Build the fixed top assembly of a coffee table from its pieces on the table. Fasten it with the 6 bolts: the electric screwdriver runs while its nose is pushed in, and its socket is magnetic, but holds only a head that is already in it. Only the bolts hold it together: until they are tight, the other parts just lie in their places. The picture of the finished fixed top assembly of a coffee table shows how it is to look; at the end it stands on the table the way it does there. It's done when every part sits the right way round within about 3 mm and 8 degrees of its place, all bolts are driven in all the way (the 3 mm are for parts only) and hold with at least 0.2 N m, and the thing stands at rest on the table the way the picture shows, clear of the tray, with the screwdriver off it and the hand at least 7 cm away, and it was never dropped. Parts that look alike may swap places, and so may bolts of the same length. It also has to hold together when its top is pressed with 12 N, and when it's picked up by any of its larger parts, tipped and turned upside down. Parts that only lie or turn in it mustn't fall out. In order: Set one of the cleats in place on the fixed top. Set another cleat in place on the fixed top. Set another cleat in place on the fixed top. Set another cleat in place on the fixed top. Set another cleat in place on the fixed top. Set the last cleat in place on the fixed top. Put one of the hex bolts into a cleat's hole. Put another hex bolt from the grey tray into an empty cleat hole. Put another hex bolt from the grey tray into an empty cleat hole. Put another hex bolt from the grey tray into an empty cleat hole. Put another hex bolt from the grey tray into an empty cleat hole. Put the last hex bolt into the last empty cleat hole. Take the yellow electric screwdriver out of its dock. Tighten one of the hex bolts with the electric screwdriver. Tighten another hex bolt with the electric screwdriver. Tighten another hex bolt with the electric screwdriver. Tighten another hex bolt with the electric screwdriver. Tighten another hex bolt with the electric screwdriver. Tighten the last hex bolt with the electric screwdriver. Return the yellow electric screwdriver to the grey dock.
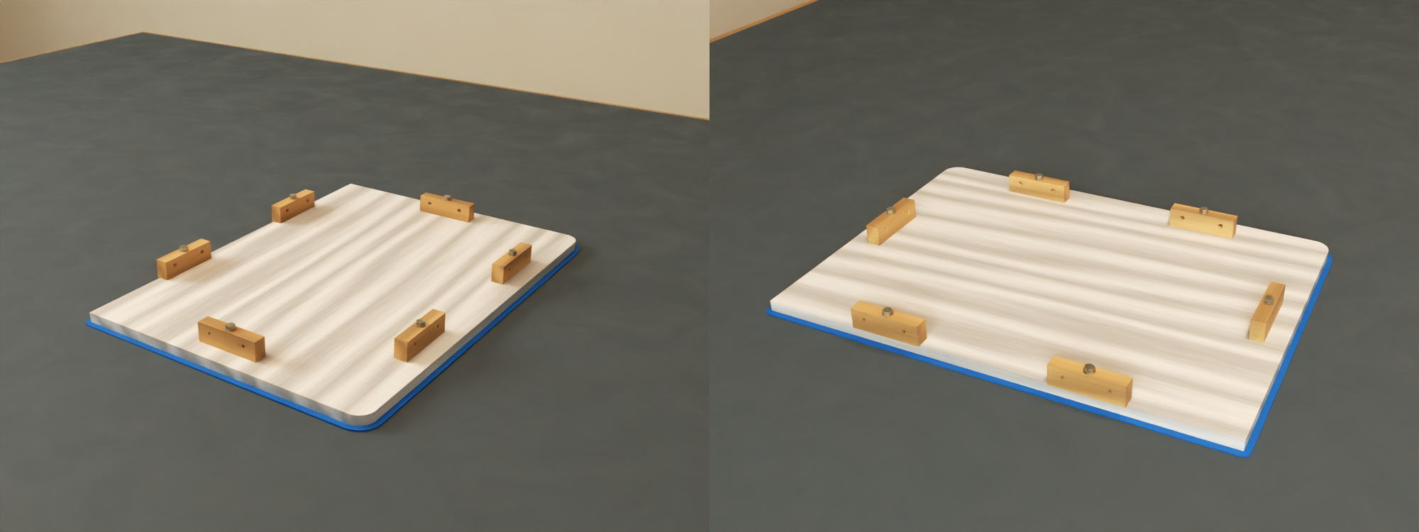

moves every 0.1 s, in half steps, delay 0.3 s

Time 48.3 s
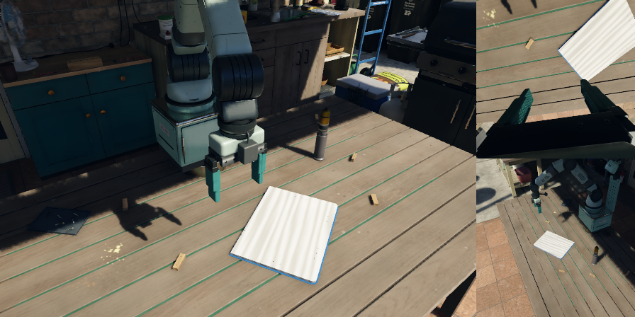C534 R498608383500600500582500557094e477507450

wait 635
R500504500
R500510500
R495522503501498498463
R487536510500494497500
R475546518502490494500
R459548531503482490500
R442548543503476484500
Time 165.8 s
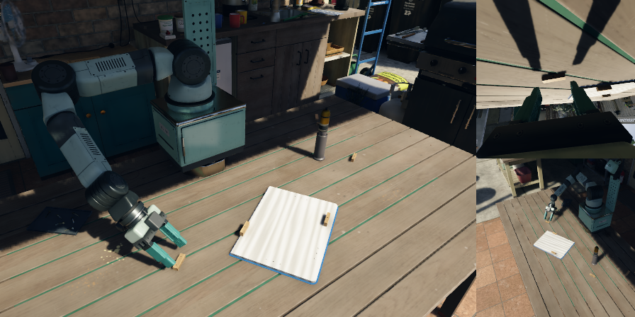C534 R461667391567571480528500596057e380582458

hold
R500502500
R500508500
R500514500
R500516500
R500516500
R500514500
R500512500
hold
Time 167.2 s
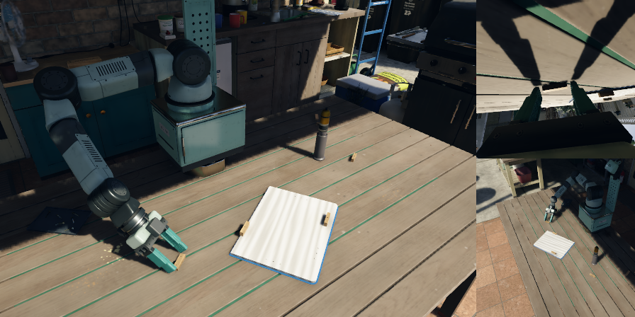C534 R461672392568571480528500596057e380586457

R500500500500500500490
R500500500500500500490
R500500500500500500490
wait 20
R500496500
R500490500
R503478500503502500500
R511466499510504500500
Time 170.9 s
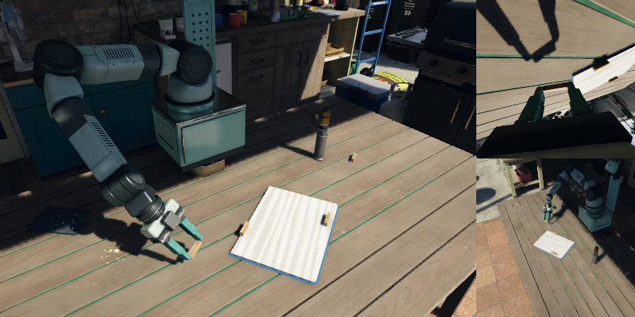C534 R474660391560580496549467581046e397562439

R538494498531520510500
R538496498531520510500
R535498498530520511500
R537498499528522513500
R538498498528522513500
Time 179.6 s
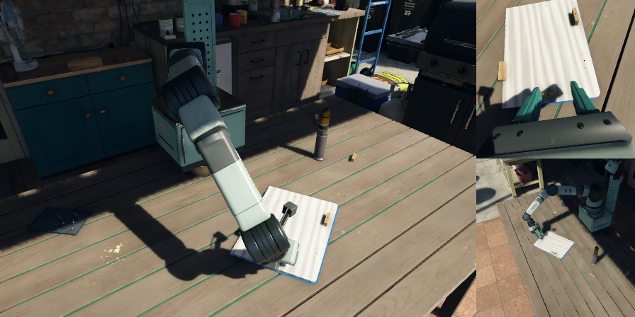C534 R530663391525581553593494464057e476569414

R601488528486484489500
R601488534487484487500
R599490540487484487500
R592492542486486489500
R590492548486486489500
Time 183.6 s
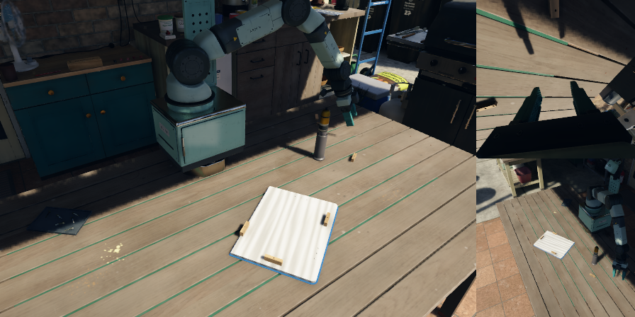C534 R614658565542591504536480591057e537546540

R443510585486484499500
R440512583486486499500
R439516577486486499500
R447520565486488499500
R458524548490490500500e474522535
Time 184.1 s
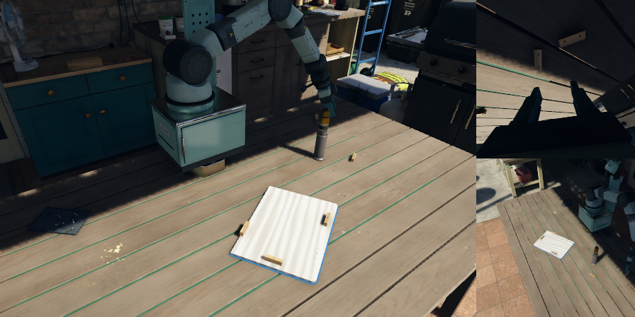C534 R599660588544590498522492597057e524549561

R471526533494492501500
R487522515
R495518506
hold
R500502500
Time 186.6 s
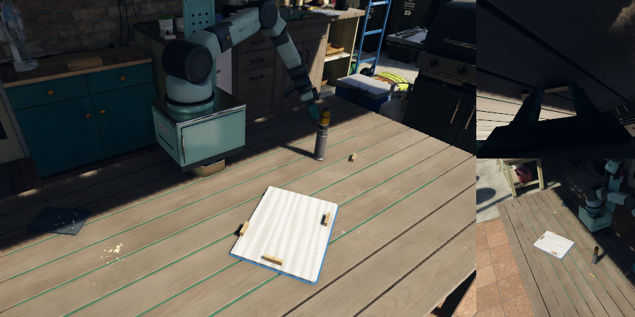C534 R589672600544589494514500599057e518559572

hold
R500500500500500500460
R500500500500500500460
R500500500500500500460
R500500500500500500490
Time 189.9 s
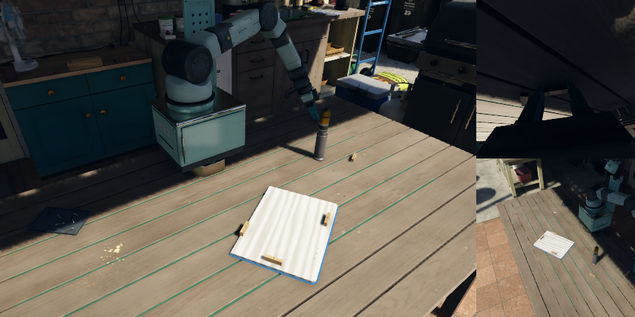C534 R589672600545589494514500599046e518559572

R537466440504502514500e556464422
R543472422506502515500
R544478415507502516500
R542482408509502518500
R537484404509502518500
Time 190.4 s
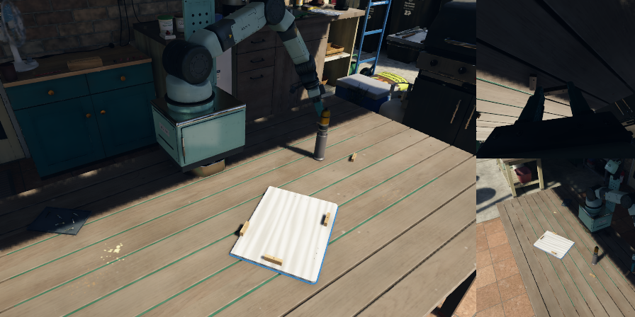C534 R595664590538592496515498599046e528550557

R530488403508504519500
R529488402506504518500
R523490402506502518500
R517494397508502519500
R510494397508504519500
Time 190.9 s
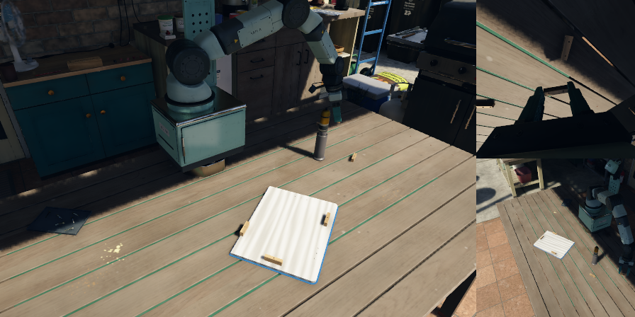C534 R607659562521598502518494598046e542547529

R504494397506504518500
R500494396506502518500
R492496396508502519500e504518413
R487498396508504519500
R481496397506504521500
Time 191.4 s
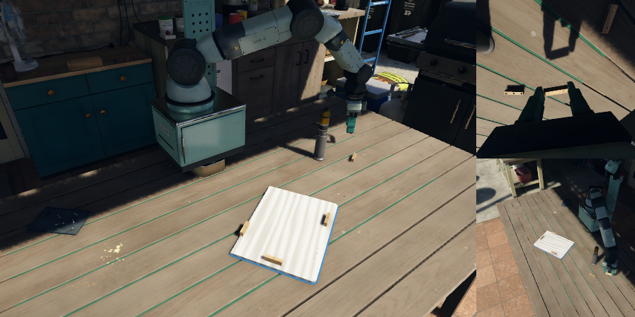C534 R609657537505600507522492597046e546550504

R476496403505502519500
R471498396505502519500
R465500401506504521500
R456500405506504521500
R450500407506502521500
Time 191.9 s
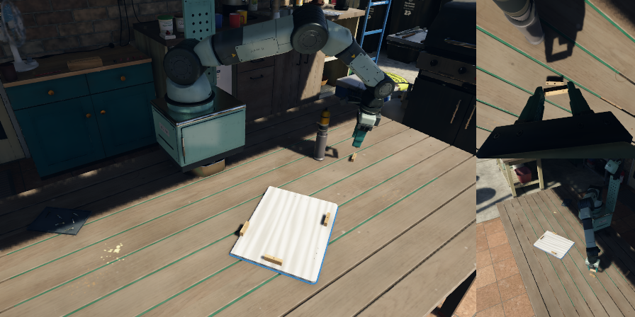C534 R605656508488598513526490596046e545554484

R444498410506502521500
R436500414506502521500
R433500417506502521500
R427502419505504522500e475510446
R421504423505504522500
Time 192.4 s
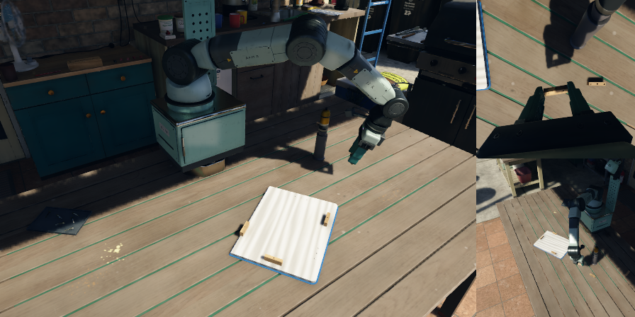C534 R592656483470593520531490595046e541556469

R416504432505502522500
R410502436505502522500
R408504445505502522500
R404506450505502522500
R399508459507502524500
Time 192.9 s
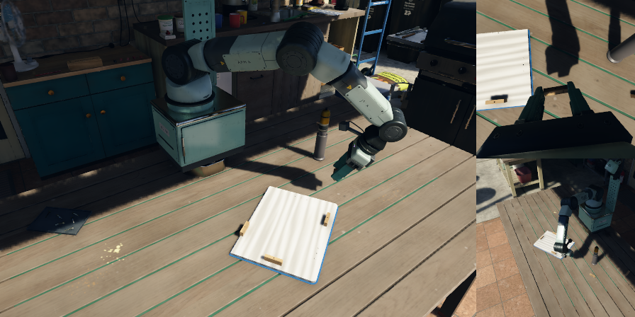C534 R571657462452584525535492593046e534557455

R397508465504502524500
R394510475504502524500
R393510482505502522500
R398514492505502522500e477508471
R403520498505502522500
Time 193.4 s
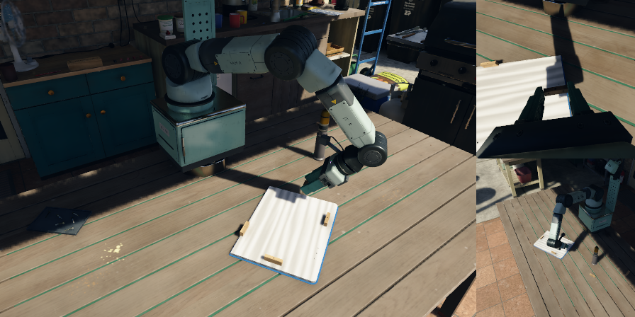C534 R545659450437571530538496592046e527557446

R422526503504500517500
R442530504503500513500
R467528502
R489522501500500503500
R497514500
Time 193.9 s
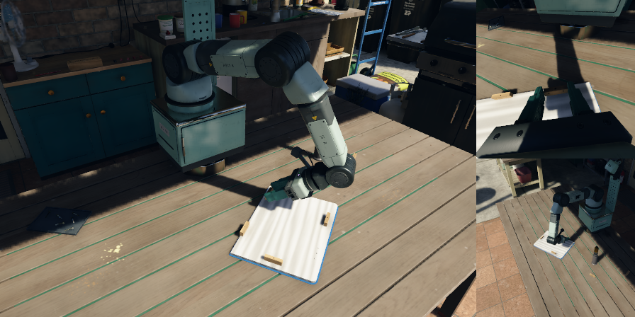C534 R520664448425557533540499592046e523561441

hold
hold
hold
hold
hold
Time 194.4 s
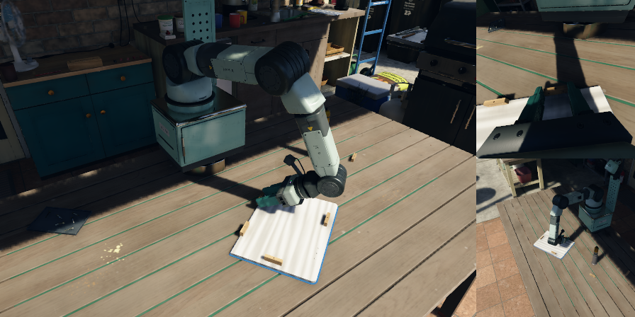C534 R517668448424555534540500591046e524564440

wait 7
R500502500
R502504501
R503506500
R501506498
R500504500
R500504500
hold
R500502500
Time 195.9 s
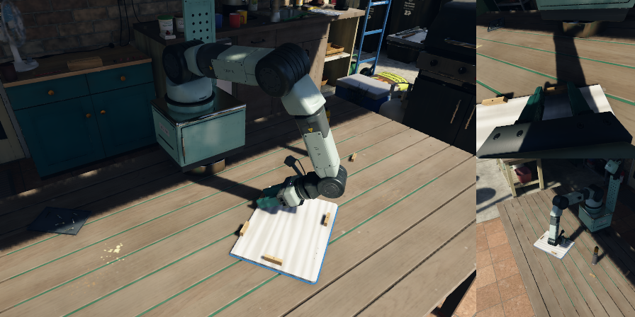C534 R517669448424555534540500591046e524565440

R500502500
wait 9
R500502500500500500514
R500502500500500500511
hold
hold
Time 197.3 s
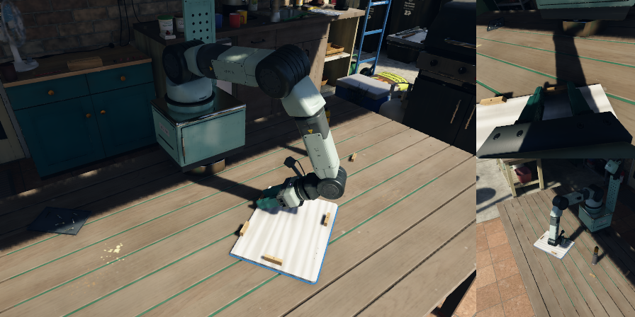C534 R517670448424555534540500591046e524566440

R500500500
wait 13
R500496500
R500490500
R508480499500498497500
R524470496502496494500
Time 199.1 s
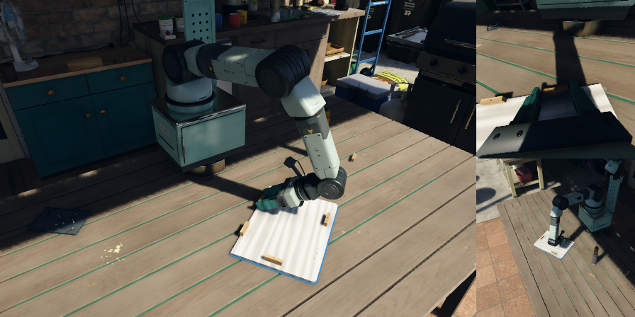C534 R517670448424555534540500591057e524566440

R546466494505494491500
R570470493507492485500
R587474499510488482500
R600478504509486479500
R608482513509484476500
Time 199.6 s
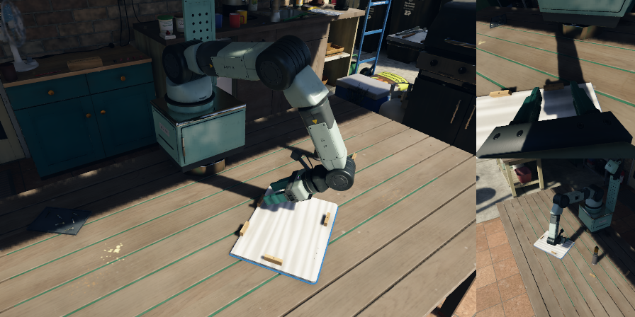C534 R527662447427560532536494593057e525561442

R606486522509484476500
R604490531511482478500
R597494536509482479500
R597494546508482478500
R593494553508484478500
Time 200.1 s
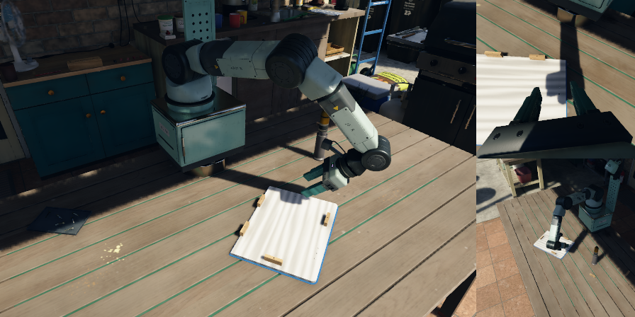C534 R555658452435571528519479596057e532563450

R590494561508482478500
R580498566505482478500
R575498572504482480500e526514544
R575498579505480478500
R568500581504480480500
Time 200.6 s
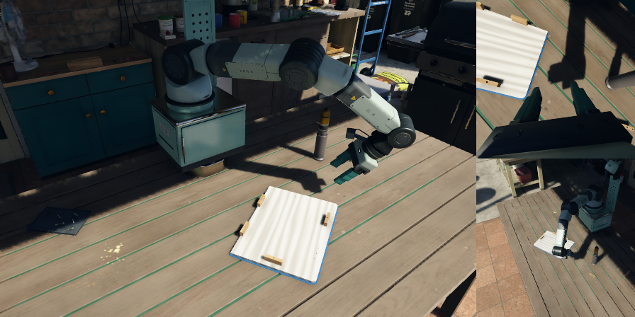C534 R579656468446581523497471596057e540568462

R561500589504480480500
R553500590504480480500
R547500598504480480500
R541502598502480481500
R536502602502478481500
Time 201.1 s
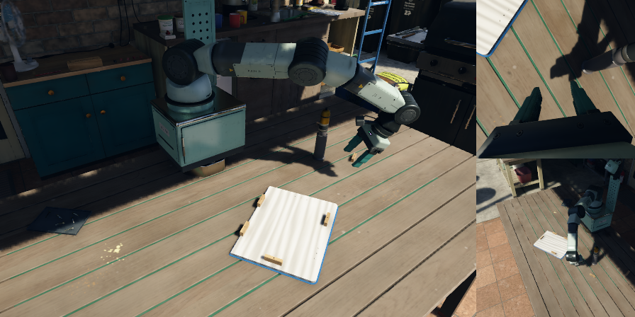C534 R597656491458589518474469591057e547570477

R530504602501478483500
R522504603501480483500
R515506605501480483500
R510504601501480483500
R503504603498478483500
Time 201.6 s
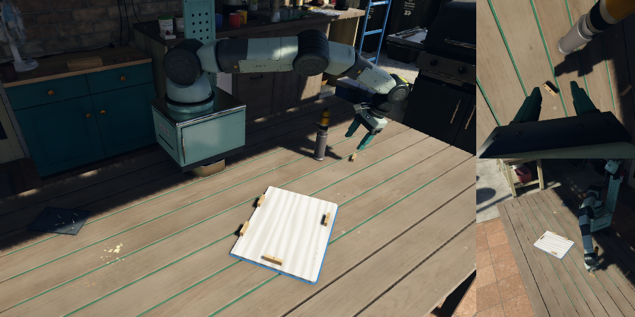C534 R605657519470595513451474583057e550568492

R496506606498478483500
R489508605497478485500
R484506601497478485500e495488553
R479506602497478485500
R471512598497480485500
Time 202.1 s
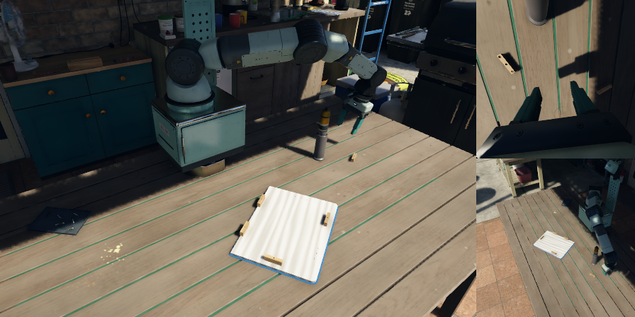C534 R605658547483598507432483572057e550564508

R465516596497480485500
R463520586497480487500
R466524573496482489500
R470532556496488492500
R482530532498492496500
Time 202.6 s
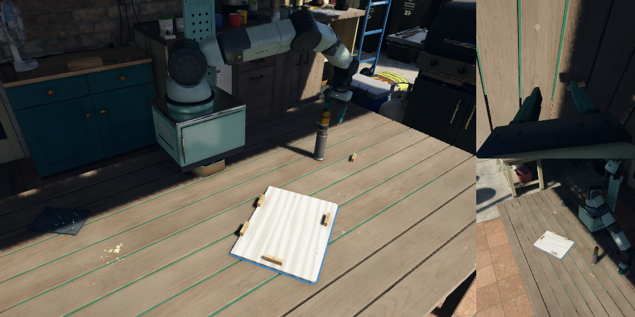C534 R596662573496600502418495557057e547561524

R489526517
R497518503
hold
hold
hold
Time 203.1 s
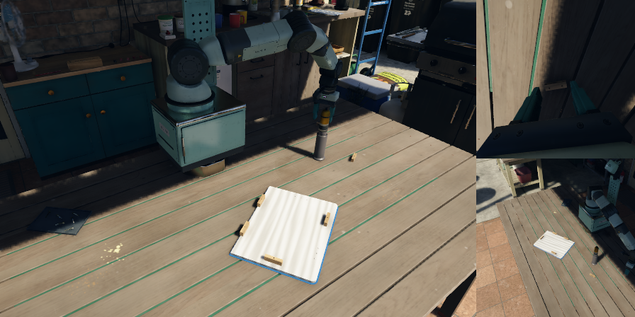C534 R591669581499600500414500551057e546564531

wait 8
R502502501
R502508501
R500514500
R500518500
R500518500
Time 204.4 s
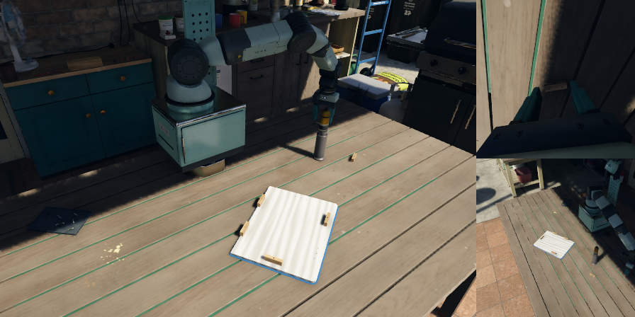C534 R592669581499600500414499551057e546565531

R500516500
R502510501
R502508501
R500504500
hold
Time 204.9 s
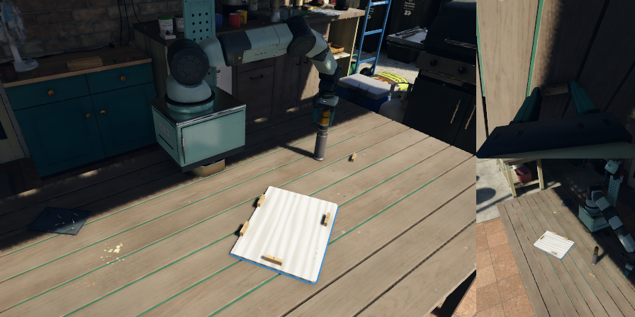C534 R592674581499600500414499551057e546569532

hold
R500500500500500500460
R500500500500500500460
R500500500500500500460
R500500500500500500460
R500500500500500500490
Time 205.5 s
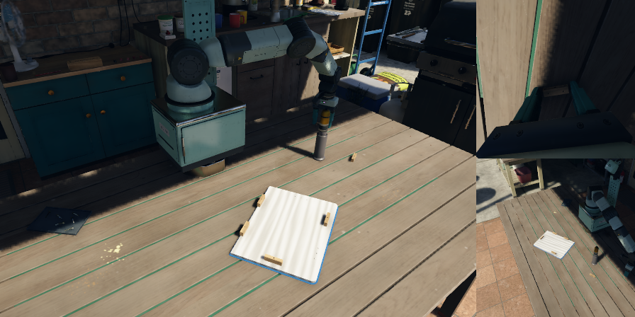C534 R592674581500600500414500551053e546569532

R500500500500500500490
R500500500500500500490
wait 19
R500492500
R501484498
R508472491
R516462480500502500500
R530458460500504500500
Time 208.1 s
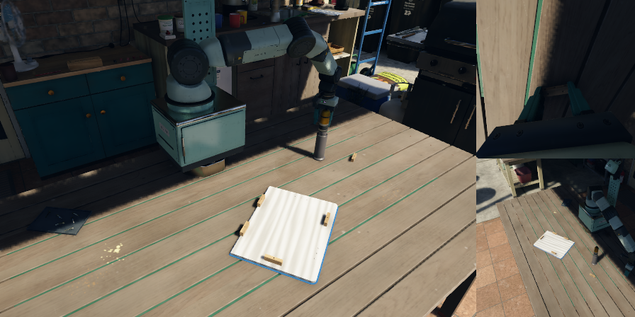C534 R592673581500600500414500551046e546568532

R539464439500504500500
R548470423500506500500
R546476416500506500500
R545480407500506500500
R540484406500506500500e508500439
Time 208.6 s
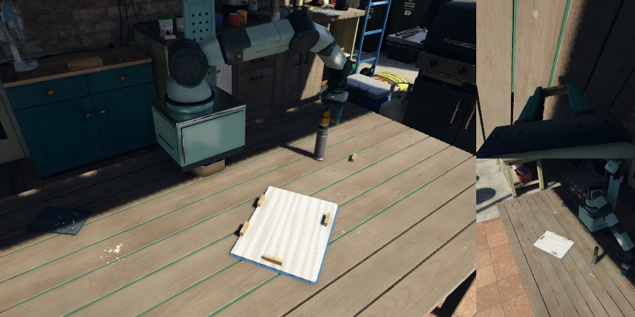C534 R602663567500600500416500555046e547562523

R535488404498508499500
R530492403498508499500
R524492401500506500500
R516492399499506502500
R508492398500506500500
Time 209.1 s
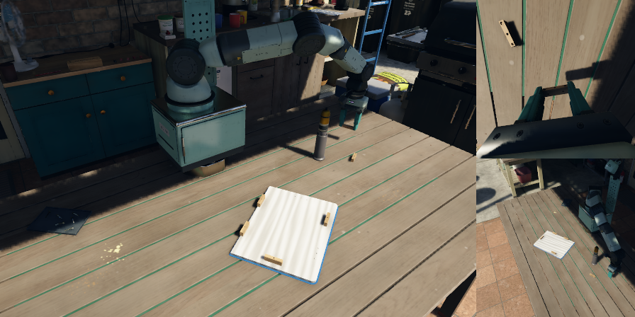C534 R611659543500600500420500559046e549561508

R504494397500506500500
R500494399500506500500
R493496398500508500500
R486498401500508500500
R480498398499506502500
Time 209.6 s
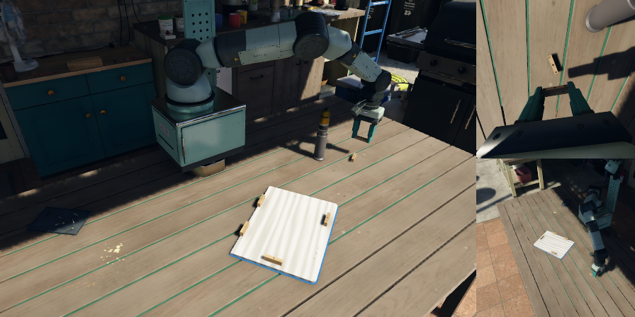C534 R614657515500600500423500564046e548558491

R475496402499506502500
R469498402500506500500e472484433
R461500403500506500500
R455500406500506500500
R450502410500508500500
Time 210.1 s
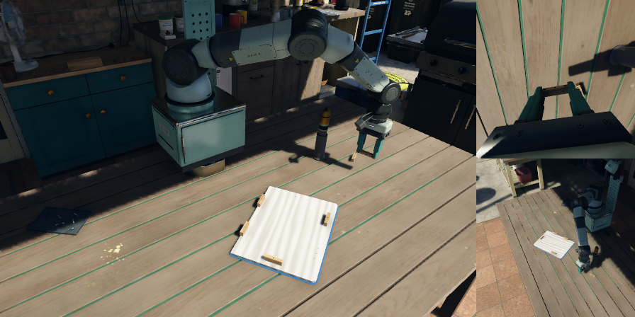C534 R609656488500600500427500569046e542553474

R444502413500508500500
R439502417500508500500
R438500424500506500500
R430502425500506503500
R426504429500506503500
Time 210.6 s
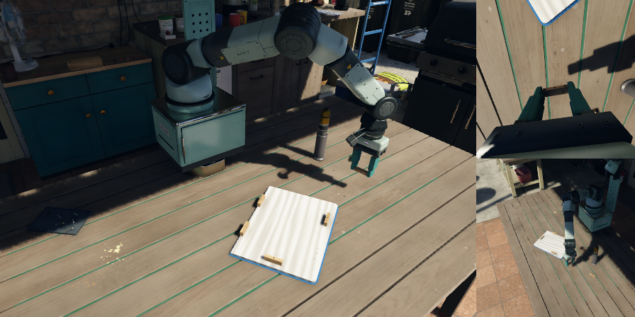C534 R595657464500600500432500573046e532546459

R421506438500506500500
R414506440500508500500
R413508449500508500500
R409512454500506500500e448478465
R408514461500506500500
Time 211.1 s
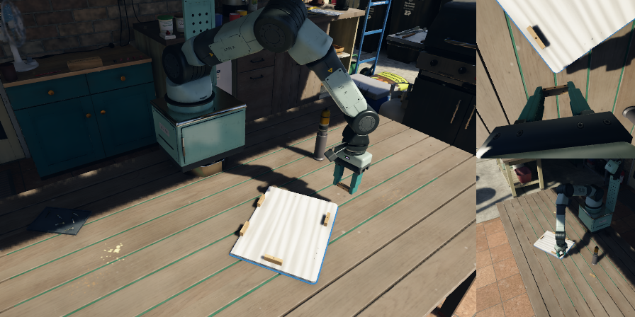C534 R575658445500600500437500577046e519539447

R403518464500508500500
R409522475500506500500
R417528481499506502500
R438534491
R460536495502502501500
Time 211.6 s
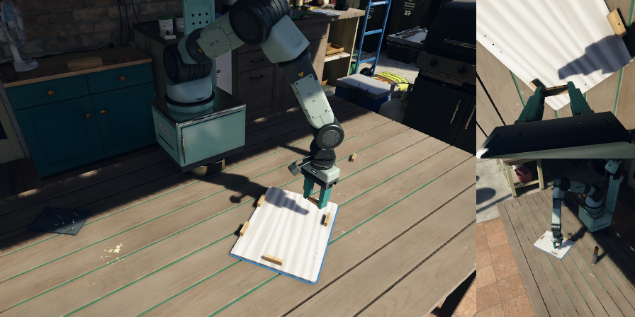C534 R550662435500600500442500581046e507534440

R481530498
R491522498500502500500
hold
hold
R502500501
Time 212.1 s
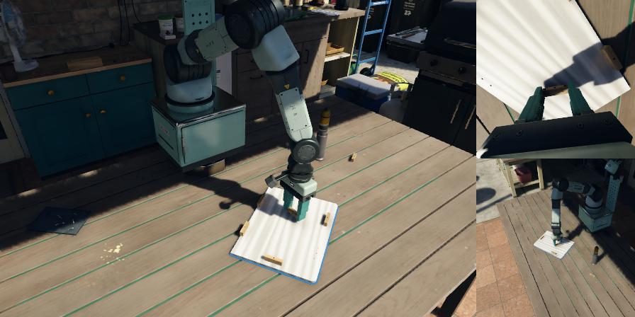C534 R540671433500600500444500583046e507537438

hold
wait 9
R500502500
R500506500
R500506500
R500504500
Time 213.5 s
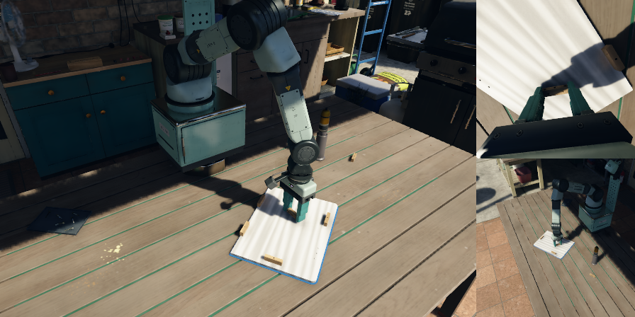C534 R540671433500600500444500583046e508537438

hold
R500502500
hold
hold
hold
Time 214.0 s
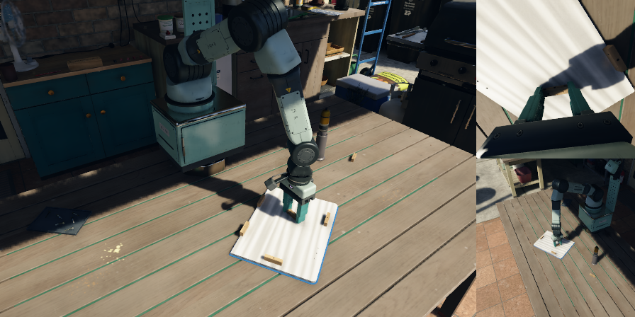C534 R540672433500600500444500583046e509538438

hold
hold
R501502498500500500514
R501502498500500500511
hold
hold
R500500500
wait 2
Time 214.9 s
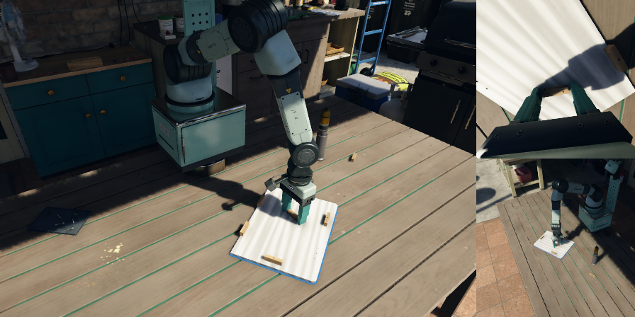C534 R540672433500600500444500583057e509539438

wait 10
R500498500
R500492500
R500486500499500502500
R500478500495500506500
R499474502493500512500
R499476502488500518500
R500482500485500524500
